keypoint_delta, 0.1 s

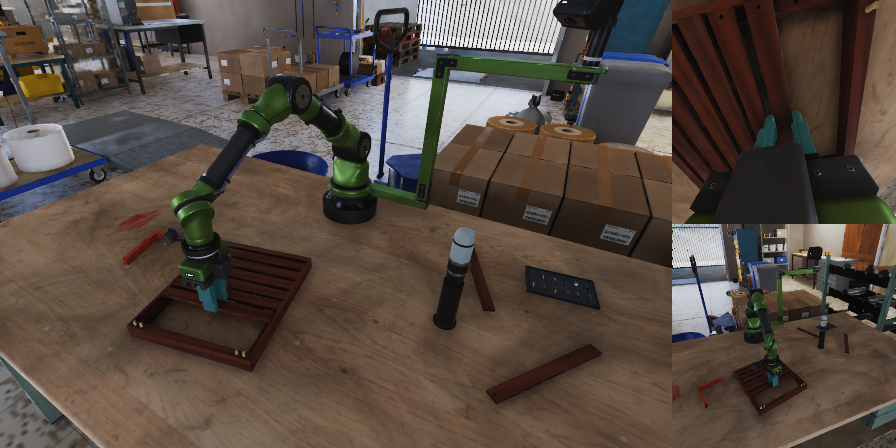R -247 544 546, 0 100 0, -30 0 -96, 24. Camera 586, 0 54 84, 100 -1 0

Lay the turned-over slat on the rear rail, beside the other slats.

R500500500504500514496500486
